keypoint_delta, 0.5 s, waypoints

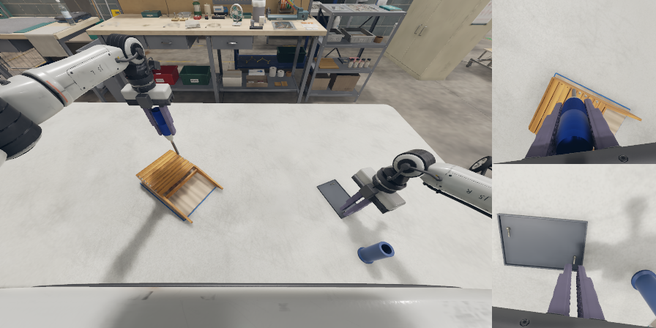R 361 567 233, -18 98 -6, 32 0 -95, 9. L -295 405 473, 1 100 -1, 100 -1 0, 37. Base. Head 0 52. Camera 605, 0 79 62, 100 0 0

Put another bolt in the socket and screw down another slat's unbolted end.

R500500500499500504501500495 L503500497462500503535500503 B500500500 E500501
